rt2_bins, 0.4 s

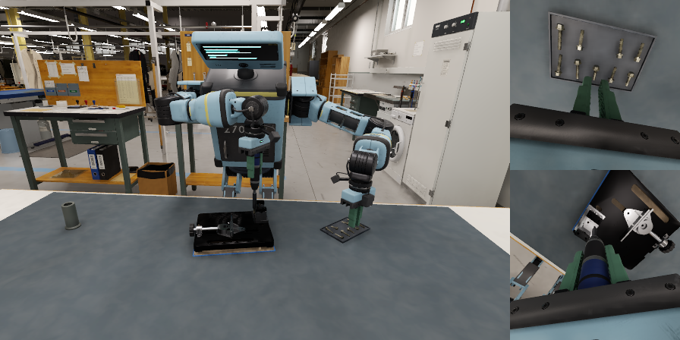R 486 66 961, 0 0 -100, 86 -51 0, 31. L 504 400 802, 1 -1 -100, -61 79 -1, 13. Base. Camera 1337 122 1271, -94 -6 -33, -7 100 1

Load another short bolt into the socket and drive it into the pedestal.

0 127 128 126 128 128 128 255 128 128 128 128 128 128 226 128 128 128
